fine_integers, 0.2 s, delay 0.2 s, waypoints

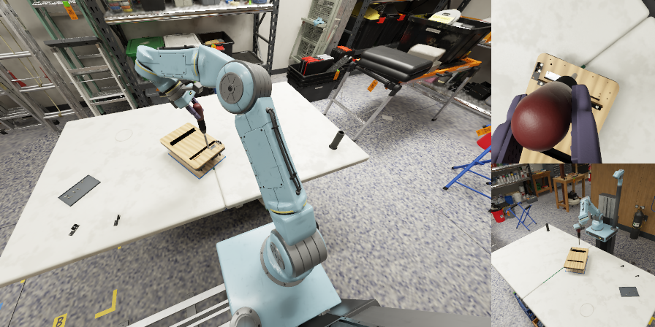R 562 152 341, -22 -44 -87, -90 45 0, 34. Base. Camera 11 159 706, 59 -21 -78, -34 -94 0
56190,15235,34075,14112,-22824,3735,3388,0,0,0

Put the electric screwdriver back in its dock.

55207,9849,34375,14093,-22806,3685,2550,0,0,1
